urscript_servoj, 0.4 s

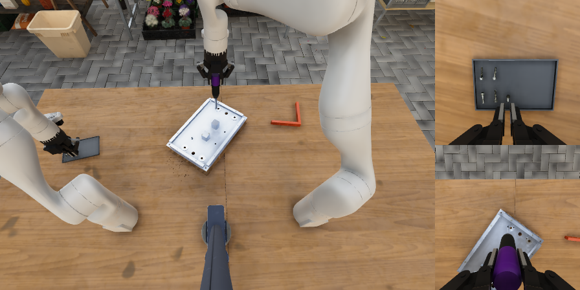R joints 33 37 -4 70 3 72 -37, 516 -10 224, 1 1 -100, 0 -100 -1, 31. L joints -48 33 -5 123 7 25 23, 316 576 46, 0 0 -100, 24 -97 0, 8. Camera -94 -2 808, 49 -1 -87, -2 -100 0
servoj([0.5722, 0.6421, -0.0738, 1.2228, 0.0490, 1.2619, -0.6437]) # right
rq_move(163) # right
servoj([-0.8292, 0.5717, -0.0866, 2.1461, 0.1226, 0.4308, 0.4020]) # left
rq_move(231) # left

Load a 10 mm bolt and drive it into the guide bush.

servoj([0.5677, 0.6534, -0.0747, 1.2023, 0.0462, 1.2747, -0.6389]) # right
rq_move(254) # right
rq_move(230) # left
